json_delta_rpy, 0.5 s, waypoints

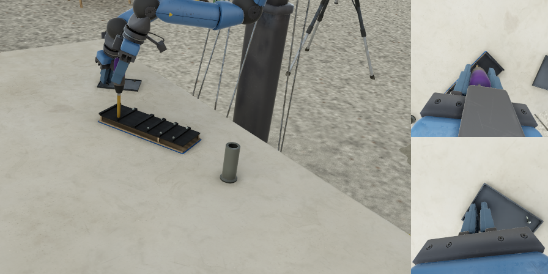R 430 -234 20, 2 -34 -94, -100 -5 -1, 11. L 554 74 168, 30 -18 -94, -54 -84 -1, 37. Base. Camera 1222 1280 735, -57 -67 -48, -79 61 9

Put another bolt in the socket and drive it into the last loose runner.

{"right": {"position": {"x": 1.2, "y": 6.4, "z": 10.9}, "rotation": {"roll": 9.7, "pitch": 0.6, "yaw": 0.0}}, "left": {"position": {"x": -0.2, "y": -0.2, "z": -6.2}, "rotation": {"roll": -0.3, "pitch": 0.2, "yaw": 0.0}, "grip": 0.29}, "base": {"forward": 0.0, "left": 0.1, "turn_left": 0.0}}
